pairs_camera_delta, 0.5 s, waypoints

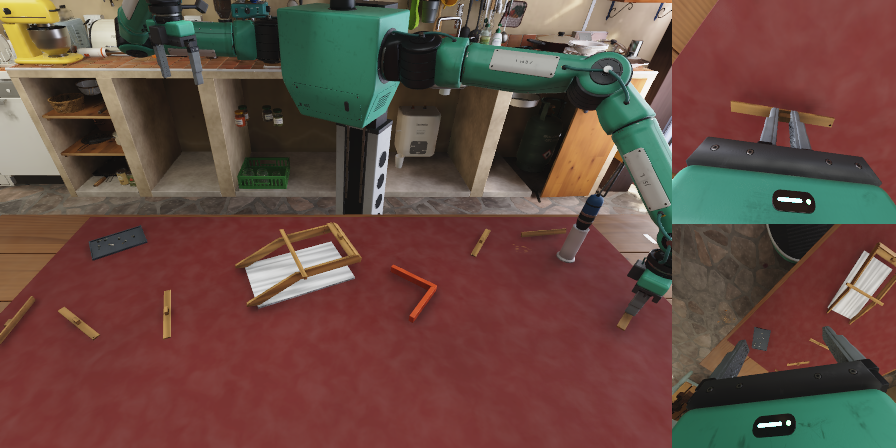R -386 -371 887, -1 80 60, 85 32 -41, 110. L 701 195 834, 0 80 60, -75 40 -53, 17. Base. Camera 700, 1 -80 -60

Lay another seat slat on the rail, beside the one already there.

R: position x=+0 y=+1 z=+1 rotation rx=+0.1 ry=+0.0 rz=+0.0 | L: position x=-196 y=-58 z=+25 rotation rx=-0.2 ry=+23.9 rz=+18.1 grip=-9 | base forward=+0 left=+0 turn_left=+0.0
